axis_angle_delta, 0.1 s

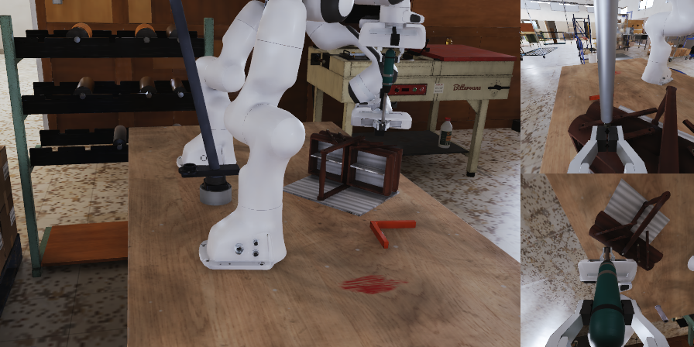R 551 16 438, 0 -1 -100, -94 35 0, 30. L 554 25 213, -34 -93 -13, -94 34 0, 2. Camera -231 -1581 674, 22 91 -34, 98 -22 3

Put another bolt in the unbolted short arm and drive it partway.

right position: 0.0 0.0 -0.5; rotation: 0.00 0.00 -1.00 9.1; gripper: 0.0
left position: 0.0 0.0 0.0; gripper: 0.0
